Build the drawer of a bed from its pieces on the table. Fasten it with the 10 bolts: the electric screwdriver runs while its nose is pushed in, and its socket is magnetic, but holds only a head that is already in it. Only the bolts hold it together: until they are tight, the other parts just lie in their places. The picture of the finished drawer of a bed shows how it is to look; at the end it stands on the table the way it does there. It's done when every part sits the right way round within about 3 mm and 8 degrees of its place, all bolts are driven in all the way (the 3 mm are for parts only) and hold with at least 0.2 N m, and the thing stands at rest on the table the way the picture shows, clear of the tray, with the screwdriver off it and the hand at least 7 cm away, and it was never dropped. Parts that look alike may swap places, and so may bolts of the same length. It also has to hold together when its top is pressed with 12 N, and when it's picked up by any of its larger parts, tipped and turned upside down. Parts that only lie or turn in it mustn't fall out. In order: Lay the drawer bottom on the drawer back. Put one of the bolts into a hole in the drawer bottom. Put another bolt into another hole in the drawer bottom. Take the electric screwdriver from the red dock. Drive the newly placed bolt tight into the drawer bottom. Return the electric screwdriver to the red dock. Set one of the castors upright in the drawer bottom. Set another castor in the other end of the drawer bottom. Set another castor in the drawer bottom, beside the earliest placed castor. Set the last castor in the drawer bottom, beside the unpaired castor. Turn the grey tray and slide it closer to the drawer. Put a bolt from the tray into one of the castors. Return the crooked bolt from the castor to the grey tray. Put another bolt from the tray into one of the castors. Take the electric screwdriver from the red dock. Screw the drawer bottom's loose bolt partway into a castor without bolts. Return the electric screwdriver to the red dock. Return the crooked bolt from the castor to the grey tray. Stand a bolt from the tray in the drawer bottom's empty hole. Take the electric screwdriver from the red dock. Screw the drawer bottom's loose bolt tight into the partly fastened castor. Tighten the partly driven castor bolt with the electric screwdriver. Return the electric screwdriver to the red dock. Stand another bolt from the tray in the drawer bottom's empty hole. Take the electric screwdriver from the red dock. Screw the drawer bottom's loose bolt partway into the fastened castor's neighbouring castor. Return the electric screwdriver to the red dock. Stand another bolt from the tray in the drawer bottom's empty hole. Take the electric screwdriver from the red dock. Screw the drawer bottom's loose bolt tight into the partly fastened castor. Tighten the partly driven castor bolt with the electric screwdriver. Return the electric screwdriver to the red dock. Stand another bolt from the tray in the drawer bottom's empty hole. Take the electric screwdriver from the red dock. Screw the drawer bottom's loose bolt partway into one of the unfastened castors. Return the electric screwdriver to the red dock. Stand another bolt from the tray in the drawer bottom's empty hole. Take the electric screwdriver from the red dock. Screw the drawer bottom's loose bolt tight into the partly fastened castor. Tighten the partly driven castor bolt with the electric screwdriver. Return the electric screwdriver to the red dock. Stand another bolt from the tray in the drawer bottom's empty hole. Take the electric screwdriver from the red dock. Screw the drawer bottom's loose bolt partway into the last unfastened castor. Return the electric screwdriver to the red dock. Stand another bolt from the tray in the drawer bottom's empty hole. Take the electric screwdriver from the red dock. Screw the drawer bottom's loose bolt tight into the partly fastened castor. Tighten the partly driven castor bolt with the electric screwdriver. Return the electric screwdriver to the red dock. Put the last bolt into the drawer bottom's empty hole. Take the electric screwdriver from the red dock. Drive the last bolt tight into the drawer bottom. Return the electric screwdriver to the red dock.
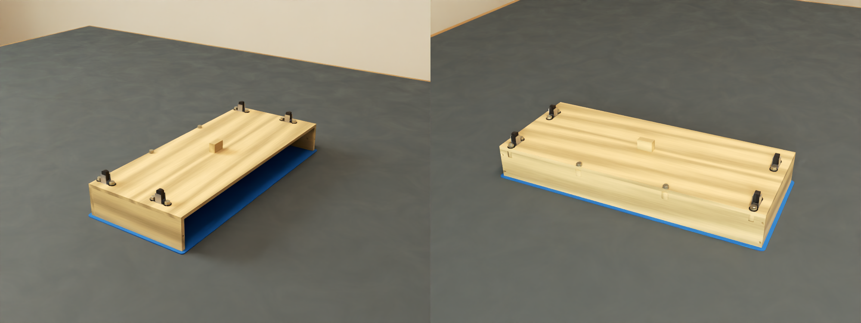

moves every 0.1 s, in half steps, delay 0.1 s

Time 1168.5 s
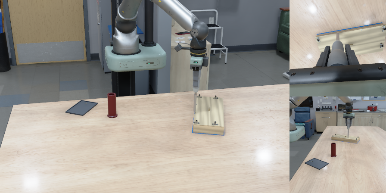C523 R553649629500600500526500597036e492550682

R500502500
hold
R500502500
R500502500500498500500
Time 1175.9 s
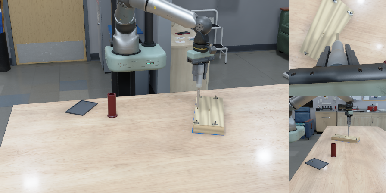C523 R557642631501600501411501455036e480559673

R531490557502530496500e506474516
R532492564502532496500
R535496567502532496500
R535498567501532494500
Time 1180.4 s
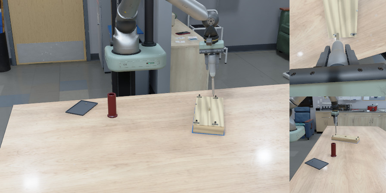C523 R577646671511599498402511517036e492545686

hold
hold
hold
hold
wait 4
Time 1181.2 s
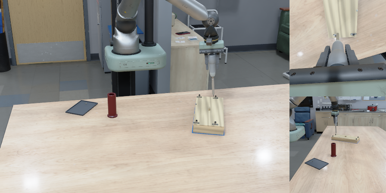C523 R577646671511599498402511517036e492545686

R501502504
R502506512
R503508516
R503506513
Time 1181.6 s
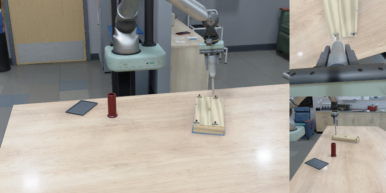C523 R577647672511599498402511517036e493545686

R504506507
R503506503
R501504502
hold
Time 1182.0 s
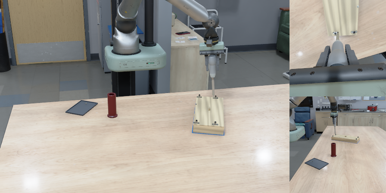C523 R578649674511599498402511517036e494545686

R500500500
R499502498
R499504498
R500504500
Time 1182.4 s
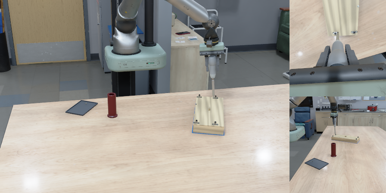C523 R578649674511599498402511517036e494546686

hold
R500500500
hold
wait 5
R498500501
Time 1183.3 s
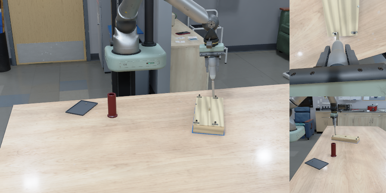C523 R578650674511599498402511517036e494546686

R497500500
R497500500
R497502500
R500502500
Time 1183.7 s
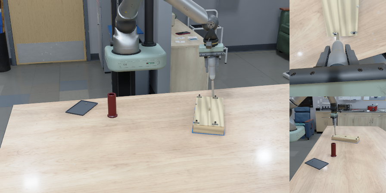C523 R577651674511599498402511517036e494546686

R500502500
hold
hold
hold
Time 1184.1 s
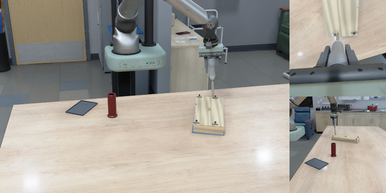C523 R577651674511599498402511517036e494546686

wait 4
R502500499
R505502496
R506502498
R503500503
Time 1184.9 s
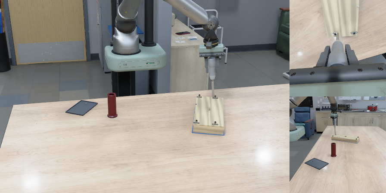C523 R578651674511599498402511517036e494546686

R499500506
R495500504e492500496
R497500500
R501500494
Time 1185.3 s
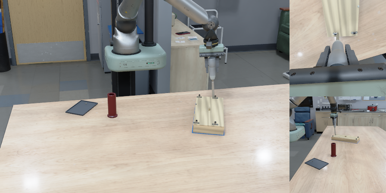C523 R578651674511599497402511517036e494546685

hold
R502500499
hold
R506500501500500503500
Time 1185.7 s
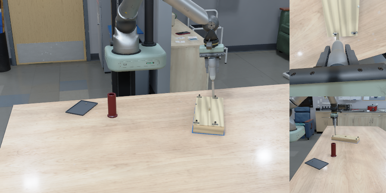C523 R578651674511599498402511517036e494547685

R510500497501500507500
R515500496502500512500
R515500496502500512500
R512502498502500509500
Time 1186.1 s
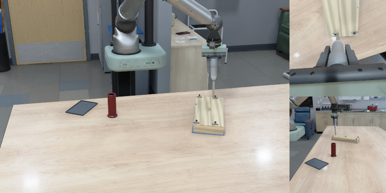C523 R580651673504600499402504517036e500550684

R507502499499500506500
hold
hold
R500502500
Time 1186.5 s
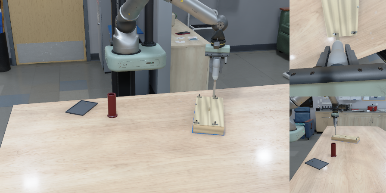C523 R582651673500600500401500517036e502551685

hold
hold
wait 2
R500504500
R500506500
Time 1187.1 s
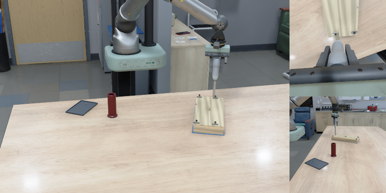C523 R581651673500600500401500517036e502551685

hold
R500506500
R500508500
hold
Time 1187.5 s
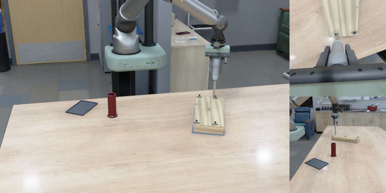C523 R581651673500600500401500517036e502551684

hold
R500506500
hold
hold
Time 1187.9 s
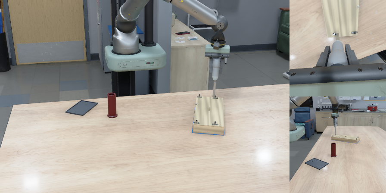C523 R581651673500600500401500517036e502551684

R500508500
hold
hold
hold
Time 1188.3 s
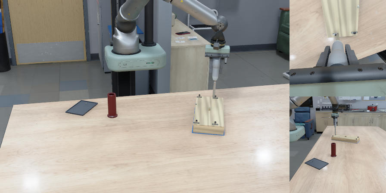C523 R581652673500600500401500517036e502551684

hold
hold
hold
hold
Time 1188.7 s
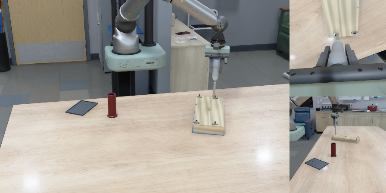C523 R581652673500600500401500517036e502551684

hold
hold
hold
hold
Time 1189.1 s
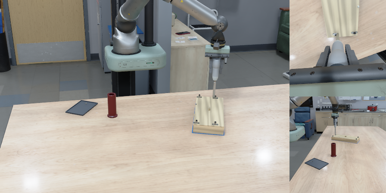C523 R581652673500600500401500517036e502551684

R500508500
hold
hold
hold
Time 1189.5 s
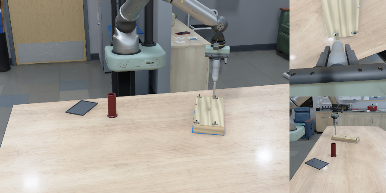C523 R581652673500600500401500517036e502551684

hold
hold
R500508500
hold
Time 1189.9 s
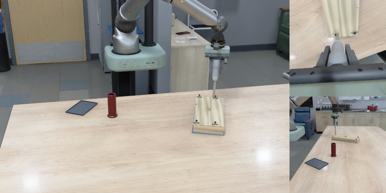C523 R581652673500600500401500517036e502551684

hold
hold
hold
hold
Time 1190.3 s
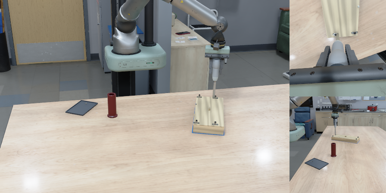C523 R581652673500600500401500517036e502551684

hold
hold
hold
R499508498
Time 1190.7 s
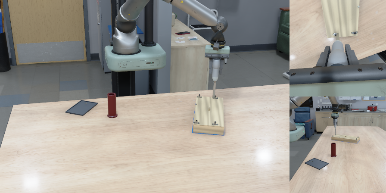C523 R581652673500600500401500517036e502551684

hold
hold
R500506500
hold
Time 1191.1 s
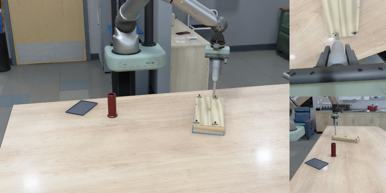C523 R581652673500600500401500516036e502551684

hold
hold
hold
hold
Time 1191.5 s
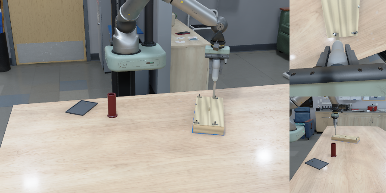C523 R581652673500600500401500517036e502551684

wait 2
R500502500
R500498500
R500498500
hold
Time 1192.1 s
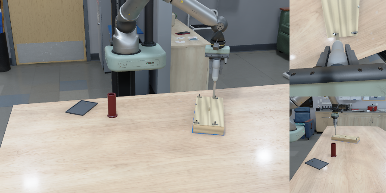C523 R581652673500600500401500517036e502551684

hold
hold
hold
hold
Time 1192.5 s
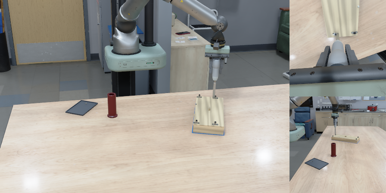C523 R581652673500600500401500517036e502551685

hold
R497502500500500497500
R483504501497500484500
R467506504494500471500
R460504507493502467500e422464510
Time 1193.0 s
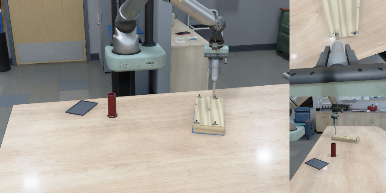C523 R579652674509600498402509517036e494546685

R461506506493502467500
R460510505493500467500
R461512506493500469500
R468508505495500481500
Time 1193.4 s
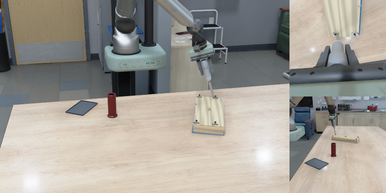C523 R570654675537593494409537516036e480539689

R480504504496500493500
R494496499500500503500
R503488500502500509500
R507478499503500510500
